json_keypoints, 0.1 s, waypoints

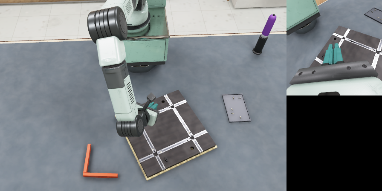R 380 41 126, -71 40 -58, 50 87 0, 6. Camera 1001 -31 1071, -58 3 -81, 5 100 0
{"arm": {"points": [464.2, -7.6, 195.4, 373.2, 29.8, 125.5, 385.9, 52.1, 125.5]}}

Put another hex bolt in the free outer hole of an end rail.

{"arm": {"points": [478.2, -110.5, 151.3, 385.7, -51.2, 101.3, 402.5, -30.8, 101.4]}}
